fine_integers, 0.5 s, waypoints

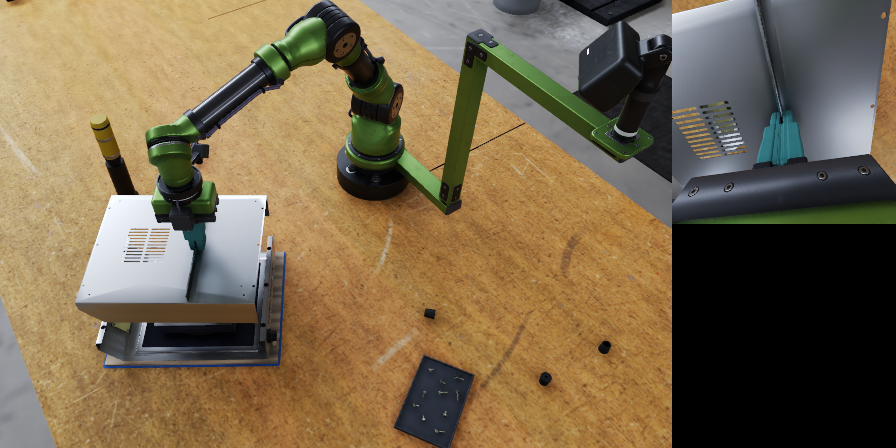R 464 107 183, -1 0 -100, -83 56 1, 2. Camera 634 804 997, -36 -55 -75, -83 56 -1
46351,10735,18262,14662,-27647,-133,231

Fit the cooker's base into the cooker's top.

47184,11950,15120,14872,-27582,-91,17
